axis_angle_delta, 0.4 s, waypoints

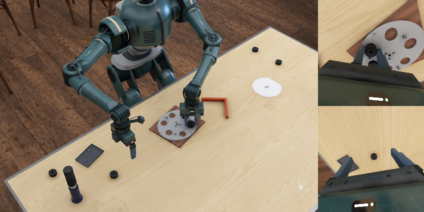R 480 -481 141, 0 0 -100, 100 0 0, 110. L 486 -102 32, -1 0 -100, -62 -78 0, 35. Base. Camera 1399 -1004 1432, -56 43 -71, 63 77 -2

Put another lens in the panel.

right position: 0.0 0.0 0.0
left position: 0.1 0.0 -0.8; rotation: -0.67 -0.75 0.01 0.5; gripper: 0.1
base: 0.0 0.0 0.0
